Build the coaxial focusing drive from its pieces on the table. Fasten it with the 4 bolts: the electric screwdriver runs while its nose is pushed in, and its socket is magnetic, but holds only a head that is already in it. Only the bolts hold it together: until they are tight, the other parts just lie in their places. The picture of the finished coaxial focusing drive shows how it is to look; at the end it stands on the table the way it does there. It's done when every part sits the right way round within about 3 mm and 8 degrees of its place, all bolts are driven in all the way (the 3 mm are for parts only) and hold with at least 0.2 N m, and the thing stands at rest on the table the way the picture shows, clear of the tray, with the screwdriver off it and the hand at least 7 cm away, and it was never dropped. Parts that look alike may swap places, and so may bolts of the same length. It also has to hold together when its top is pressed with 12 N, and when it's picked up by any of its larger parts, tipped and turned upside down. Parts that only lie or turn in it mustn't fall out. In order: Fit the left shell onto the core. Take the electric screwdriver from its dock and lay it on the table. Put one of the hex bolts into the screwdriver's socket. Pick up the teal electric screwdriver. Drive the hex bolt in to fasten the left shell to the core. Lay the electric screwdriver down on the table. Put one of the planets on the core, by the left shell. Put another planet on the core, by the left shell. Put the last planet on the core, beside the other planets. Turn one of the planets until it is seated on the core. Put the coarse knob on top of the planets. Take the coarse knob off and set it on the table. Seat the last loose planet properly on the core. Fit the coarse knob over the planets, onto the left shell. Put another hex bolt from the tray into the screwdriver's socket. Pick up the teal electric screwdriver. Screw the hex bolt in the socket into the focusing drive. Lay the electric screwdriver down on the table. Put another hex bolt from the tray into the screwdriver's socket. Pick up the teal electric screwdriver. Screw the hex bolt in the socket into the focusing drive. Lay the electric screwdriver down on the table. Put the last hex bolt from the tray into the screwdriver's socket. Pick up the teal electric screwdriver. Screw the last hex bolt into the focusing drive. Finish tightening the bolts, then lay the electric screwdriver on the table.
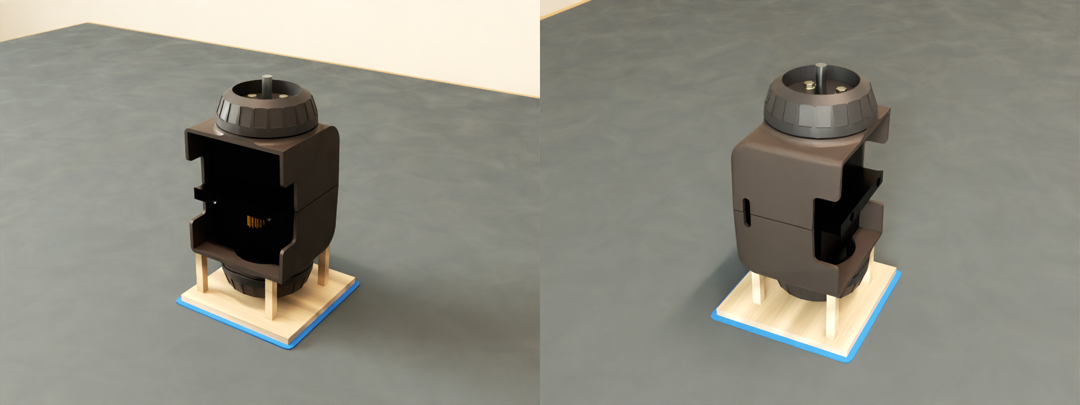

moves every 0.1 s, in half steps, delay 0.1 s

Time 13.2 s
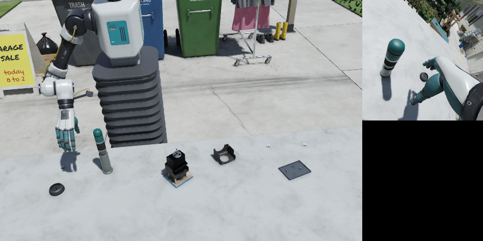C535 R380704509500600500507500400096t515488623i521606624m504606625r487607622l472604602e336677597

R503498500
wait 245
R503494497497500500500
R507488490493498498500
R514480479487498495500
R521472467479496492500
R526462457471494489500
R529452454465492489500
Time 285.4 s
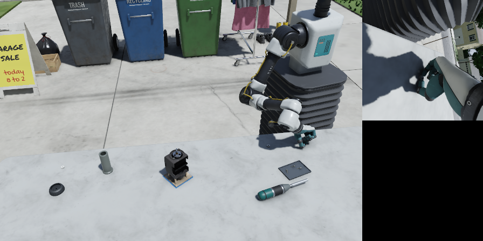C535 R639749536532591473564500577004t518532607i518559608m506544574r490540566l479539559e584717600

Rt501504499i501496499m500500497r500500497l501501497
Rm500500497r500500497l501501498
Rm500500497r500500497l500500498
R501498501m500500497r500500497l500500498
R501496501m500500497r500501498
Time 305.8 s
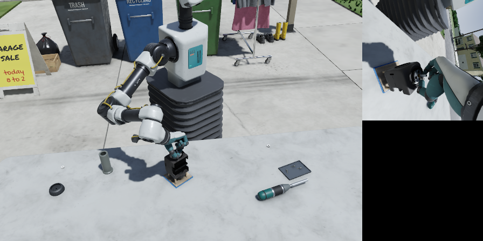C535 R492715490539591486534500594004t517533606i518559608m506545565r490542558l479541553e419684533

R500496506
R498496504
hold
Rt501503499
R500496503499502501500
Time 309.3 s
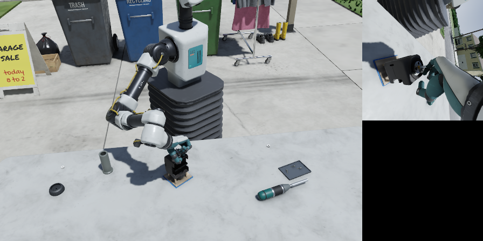C535 R495716485540590485534500594009t517530607i518564607m506544574r490540566l479539559e428690531

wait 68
R500494503
R500482503
R501466501
R501450501
R501440504
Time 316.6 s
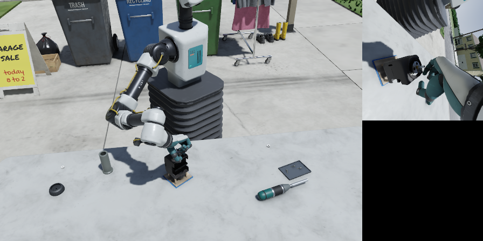C535 R495713485540590485534500594009t517530607i518564607m506544574r490540566l479539559e428689530

R500446506
R501460504
R500478503
hold
hold
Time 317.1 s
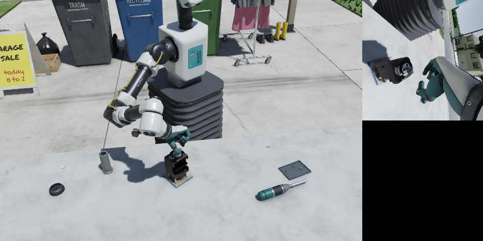C535 R495704485540590485534500594009t517530607i518564607m506544574r490540566l479539559e427685527

hold
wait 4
B500503499
B501509497
B503519494
B505528491
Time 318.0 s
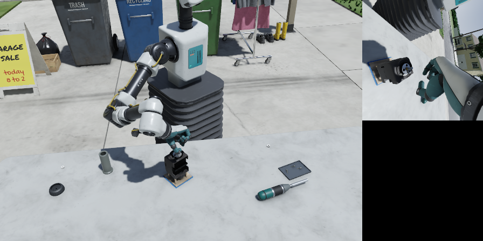C535 R495704485540590485535500594009t517530607i518564607m506544574r490540566l479539559e428684528

B506537489
B507545486
B509551484
B510557481
B511563480
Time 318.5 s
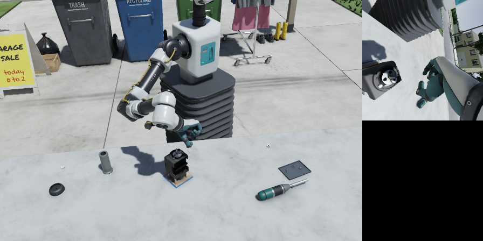C535 R508703495539590483538500592009t517530607i518564607m506544574r490540566l479539559e442685540

B512568479
B512571478
B513573477
B513573476
B513573476
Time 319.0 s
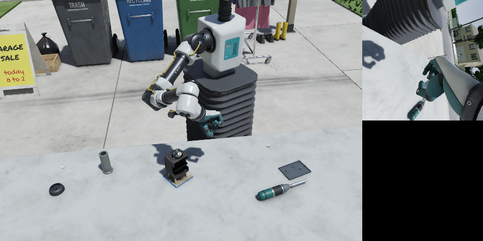C535 R531703509538590481545500589009t517530607i518564607m506544574r490540566l479539559e468685559

B512572477
B511568479
B511565480
B510560481
B509554483
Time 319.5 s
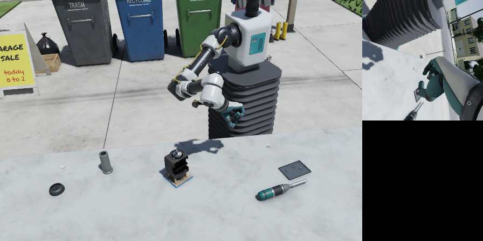C535 R555703522536590478552500585009t517530607i518564607m506544574r490540566l479539559e496684577

B508547485
B507539487
B505530490
B503521493
B502512496
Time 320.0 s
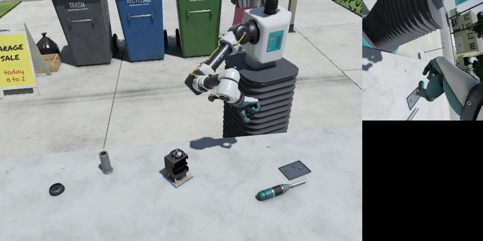C535 R571703529535591476557500582009t517530607i518564607m506544574r490540566l479539559e515684587

hold
hold
hold
hold
hold
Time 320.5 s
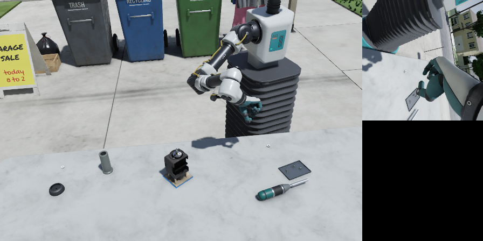C535 R572704529535590476557500582009t517530607i518564607m506544574r490540566l479539559e517684588

hold
hold
hold
hold
hold
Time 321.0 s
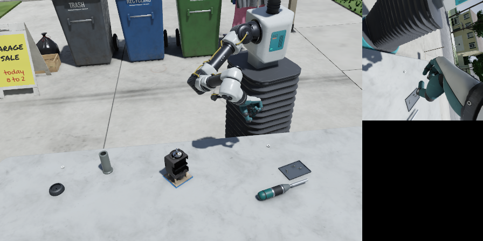C535 R573703530535590476557500582009t517530607i518564607m506544574r490540566l479539559e518684588

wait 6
Rt500499500i500501501
R506500503501504501500t500496500i500504501
R510508505503508503500
R520518506507516505500
R527530508511524506500
R535538509515530508500
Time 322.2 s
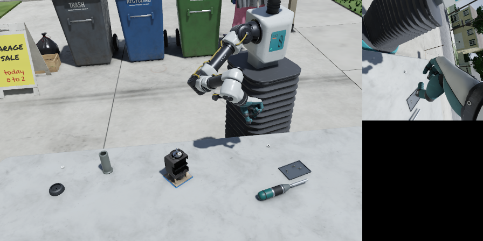C535 R574705530532592476561499579015t517526607i518568608m506544574r490540566l479539559e518686588

R539544510517534509500
R542546510515538511500
R542548510515538511500
R541546512515538511500
R542546510517536509500
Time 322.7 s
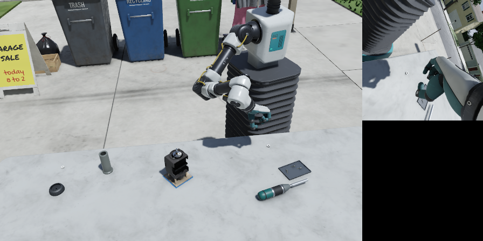C535 R582716532519596481581496558015t517526607i518568608m506544574r490540566l479539559e525696591

R541546509518538511500
R541548509518538511500
R541546509515536511500
R539546510515536511500
R535542509514532509500
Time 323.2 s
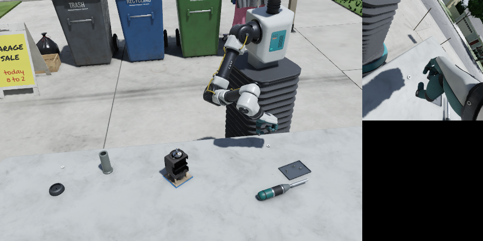C535 R591729534507599492595496530015t517526607i518568608m506544574r490540566l479539559e538709596

R529538508512528508500
R521534505507518505500
R513532505504510504500
R506524503
hold
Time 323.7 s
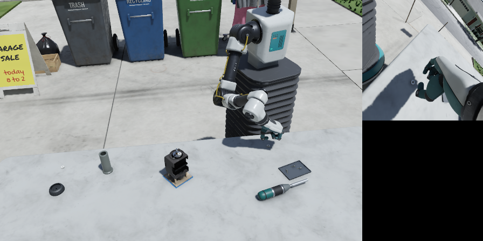C535 R597739535500600500599500510015t517526607i518568608m506544574r490540566l479539559e550717600

hold
R500496503
hold
hold
hold
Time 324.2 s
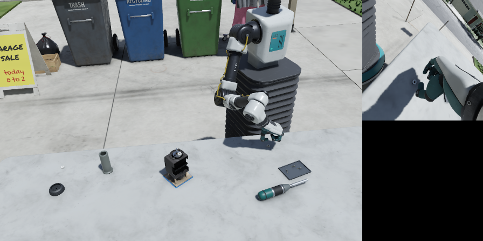C535 R597740535500600500599500510015t517526607i518568608m506544574r490540566l479539559e551717601

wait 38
R500506503
R494522505
R490534507499502499500
R490538507
R493534504
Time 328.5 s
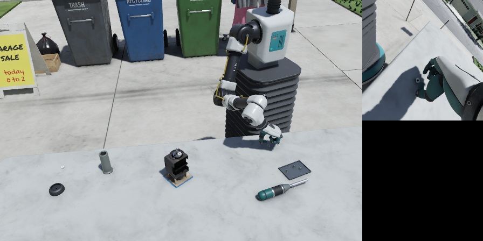C535 R596745536500600500600500510015t517526607i518568608m506544574r490540566l479539559e550718603

R498528504
R500516503
hold
R501498501
Ri499500500
hold
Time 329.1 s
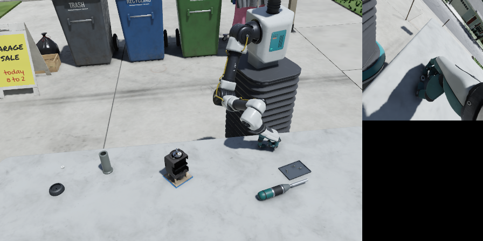C535 R595750536500600500600500509015t517526607i517568608m506544574r490540566l479539559e550719605

hold
Ri500501500
hold
R501498501
hold
hold
R501500501
Ri499501500
R501498501
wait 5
Ri499500501
Rt499500500
hold
Rt500504500i500497501
Rt501505500i501495501
R500498503i501495500
R500498503i501494500
Rt500501500i500495500
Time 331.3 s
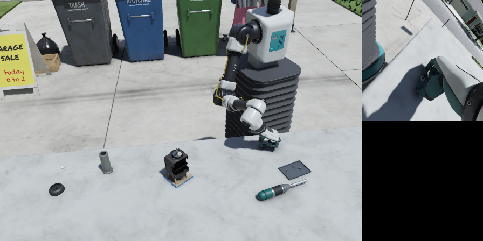C535 R595750536501600500600499509009t517530607i518564608m506544574r490540566l479539559e550719605

Rt500502500i500495500
Rt500502500i500495500
Rt500500499i500499500
Rt500501498i500498498m500500499r500500499
Rt501502498i501497498m500500497r500500497l500500497
Rt501504499i501496498
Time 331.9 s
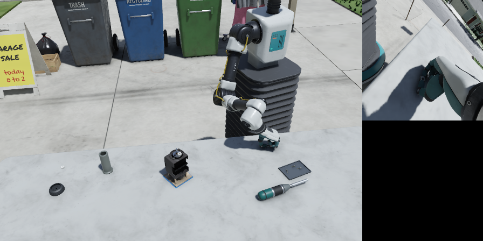C535 R595750536500600500600500509006t517531606i518560608m506544574r490540565l479539559e550719605

Rt500503500m500500497r500500497
Rm500500497r500500497l501501498
Rt500502499m500500497l501501498
Rm500500497r500501498l500501498
R501496501m500500497r500501498l500500498
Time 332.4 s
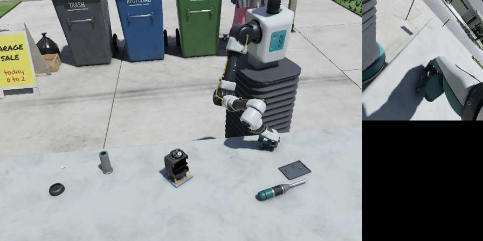C535 R595750536500600500600500509004t518533606i519559608m506544569r490540561l479540555e550719605

R501494501l500500498
R501492501r500501498
R500492503m500500499
R500490503
R500488503
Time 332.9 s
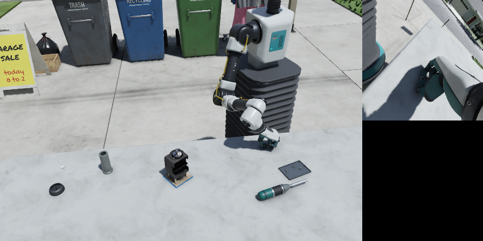C535 R595750536500600500600500509004t518533606i519559608m506544566r490542558l479540552e549719605

R501488501
hold
R501496501
hold
hold
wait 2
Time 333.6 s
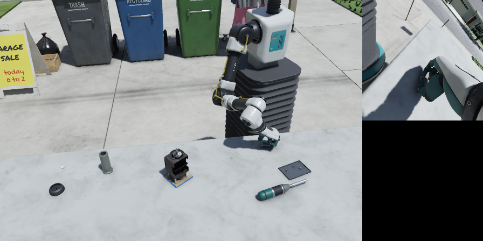C535 R595748536500600500600500509004t518533606i519559608m506544565r490542558l479540552e549719604

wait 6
R501494501
R500480503
R496468501501504501500
R487466495503510506500
R478472491505518509500
R467474484507526510500
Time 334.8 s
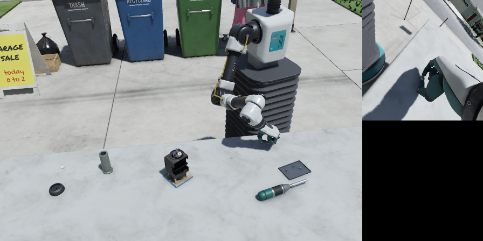C535 R593744536498600501600502505004t518533606i519559608m506544565r490542558l479540552e547717603

R458476481509532513500
R454476480509536516500
R451478480509540516500
R448476479508540514500
R448476479508540514500
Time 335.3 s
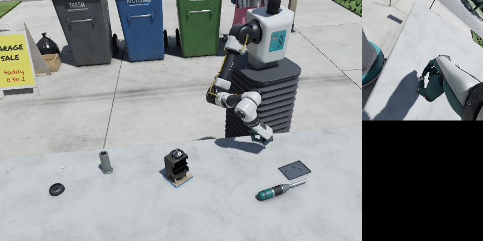C535 R582739531489599510597513478004t518533606i519559608m506544565r490542558l479540552e541713600

R448478479508540514500
R448478479508540514500
R448478479507540513500
R448476479504540513500
R448478479504540513500
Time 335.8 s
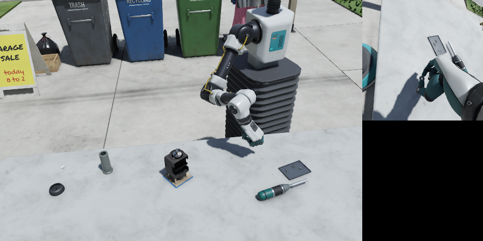C535 R569734526483596521582526449004t518533606i519559608m506544565r490542558l479540552e533708598

R450476481504540513500
R450478481502542511500
R450476481502542511500
R447478481501542510500
R448476479501540510500
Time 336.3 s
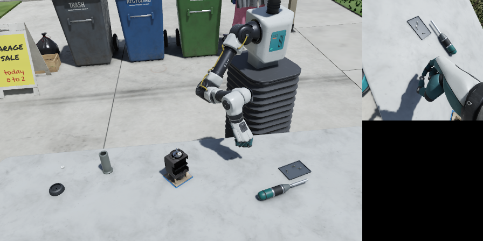C535 R557729521483594530557534426004t518533606i519559608m506544565r490542558l479540552e527702596

R447476481500542508500
R447476481500542508500
R447476481498542510500
R448478482498540510500
R448478482497542508500
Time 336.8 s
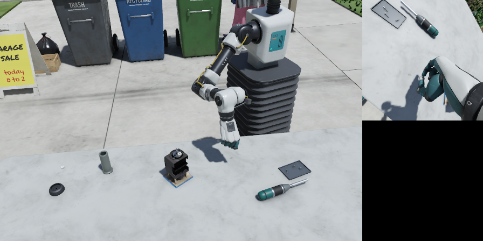C535 R544725516488593535526537411004t518533606i519559608m506544565r490542558l479540552e523697594

R448478482495542507500
R447476481494542508500
R448476482494542508500
R448476482494542508500
R448476482494542508500
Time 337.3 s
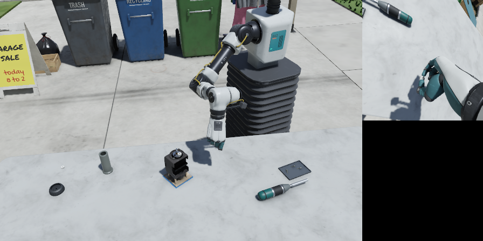C535 R532720511495594535492534406004t518533606i519559608m506544565r490542558l479540552e520692592

R448478482493540507500
R450476484491540508500
R448476485490540507500
R448476485490542507500
R447476484488542508500
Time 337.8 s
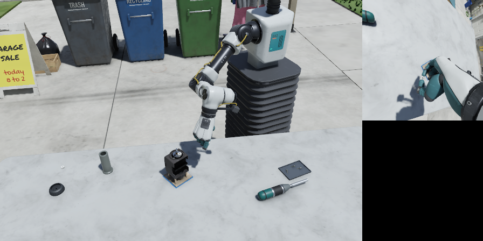C535 R519715507501596529459527413004t518533606i519559608m506544565r490542558l479540552e520690590

R450476484488540508500
R451476485488540508500
R450476484488540508500
R448476485487540507500
R448476485486540508500
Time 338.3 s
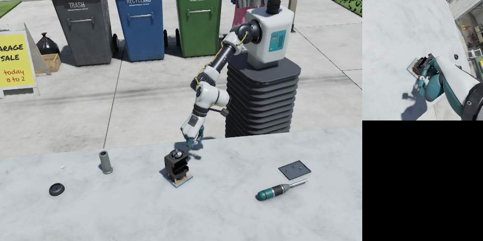C535 R506711502504598519430517430004t518533606i519559608m506544565r490542558l479540552e521688587

R448476485486540508500
R450476487486540508500
R451478485486538508500
R452478487484536509500
R461482487486532508500
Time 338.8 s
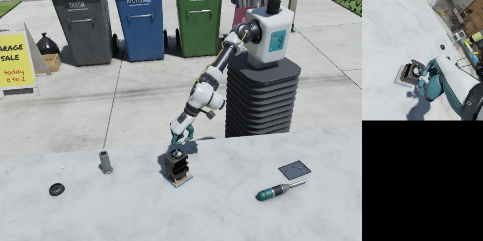C535 R494706497503600507411505455004t518533606i519559608m506544565r490542558l479540552e525686581

R469486493490526507500
R482496495493516504500
R492504500497508503500
R497506503
hold
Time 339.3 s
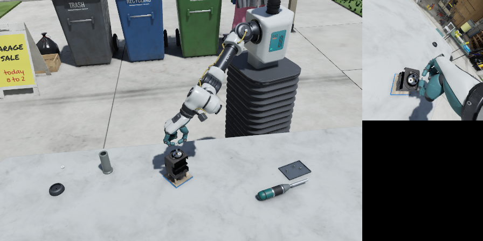C535 R488706495500600500405500469004t518533606i519559608m506544565r490542558l479540552e528685578

hold
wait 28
R500504506499502499500
R497516511500504497500
R495528513
R498534510
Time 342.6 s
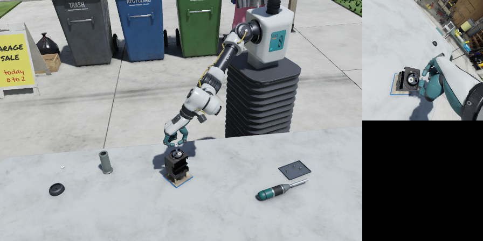C535 R488708495501600500404501471004t518533606i519559608m506544565r490542558l479540552e528685579

R500532506
R501526504
R501514504
hold
hold
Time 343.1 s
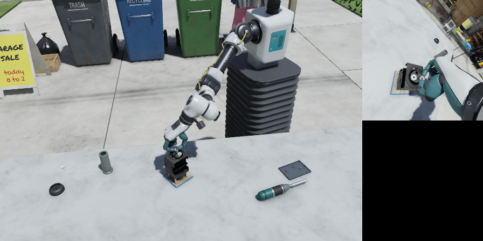C535 R487715496501600500404501471004t518533606i519559608m506544565r490542558l479540552e527688581

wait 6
R501498501
R501500501
R503502503
R503502503
hold
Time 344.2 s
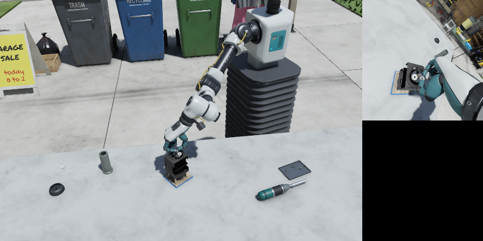C535 R487716496501600500404501471004t518533606i519559608m506544565r490542558l479540552e527688581

R501496504
hold
hold
hold
hold
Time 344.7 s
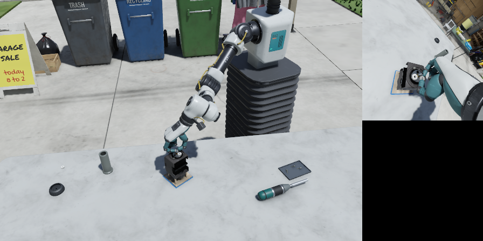C535 R487716496501600500404501471004t518533606i518559608m506544565r490542558l479540552e527688581

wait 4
R501496501
R503496500500500503500
R504496499
R504496499
hold
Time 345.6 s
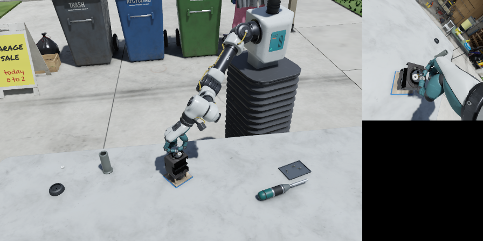C535 R487716496500600500404500471004t518533606i518559608m506544565r490542558l479540552e528688581

R500496500
hold
R501496501
hold
hold
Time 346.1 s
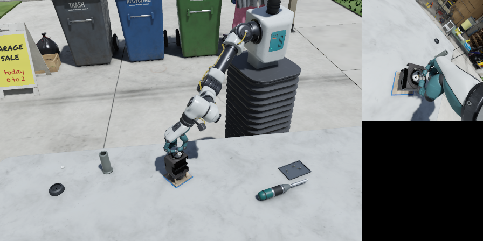C535 R487716495500600500404500471004t518533606i518559608m506544565r490542558l479540552e529688580

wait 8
Rt500501500i500498499
Rt500501500i500499500
R501496507t500498500i500502500
R499496514499500499500t500496501i500504500
R499496523t500496500
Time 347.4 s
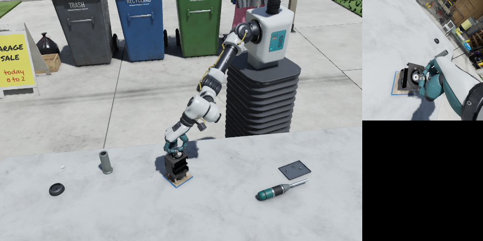C535 R487716495500600500404500471004t518533606i518560608m506544565r490542558l479540552e528688580

R504496528t500498500i500503500m500500501r500500501l500500501
R513496529m500500504r500500502l500500503
R522496524t500501500m500500506l500499503
R522498515i499500500m500500506r500497504
R517498504m500500504r500497504l500500502
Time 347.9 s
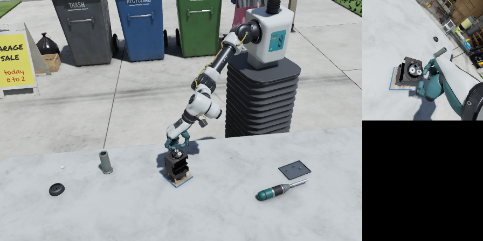C535 R490716501500600500404500471009t518530606i518564608m506544570r490542560l479540555e522689587

R509498498m500500503l500500502
R504494496r500500502
R501496499l500500502
R500496500r500501502l500499503
hold
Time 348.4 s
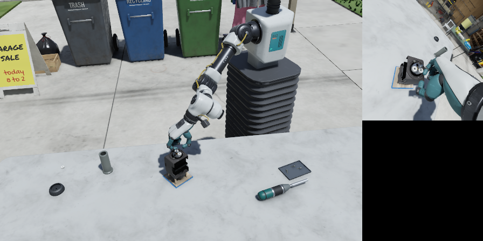C535 R491716500500600500404500471009t518530606i518564608m506544574r490539564l478540558e524690586

R504496502
hold
hold
R500496506
R500496508
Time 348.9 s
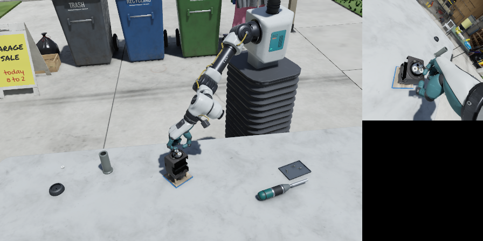C535 R491716500500600500404500471009t518530606i518564608m506544574r490540566l478539560e524690586

R498496510
hold
hold
hold
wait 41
R503488503
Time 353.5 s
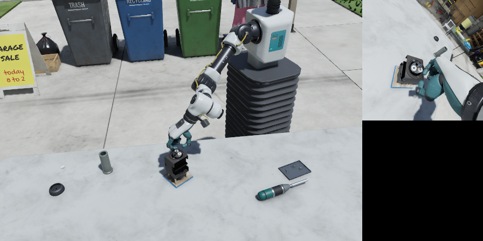C535 R491716501500600500404500471009t518530606i518564608m506544574r490540566l478539560e523690587

R501476501
R501458501
R501442501
R503438503
R501448504
